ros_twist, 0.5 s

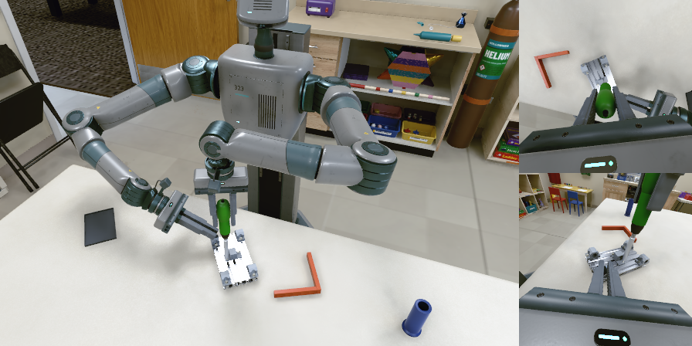R 494 -4 63, -11 88 -46, 99 12 0, 8. L 542 64 190, 0 0 -100, 43 -90 0, 36. Base. Camera 1135 379 889, -73 -27 -63, -35 94 1

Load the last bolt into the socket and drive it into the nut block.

right_twist: {linear: {x: 0.000, y: 0.000, z: 0.000}, angular: {x: 0.00, y: 0.00, z: 0.00}}
right_gripper: {position: 0.009}
left_twist: {linear: {x: 0.000, y: 0.000, z: 0.000}, angular: {x: 0.00, y: 0.00, z: 0.00}}
left_gripper: {position: 0.026}
cmd_vel: {linear: {x: 0.000, y: 0.000}, angular: {z: 0.000}}
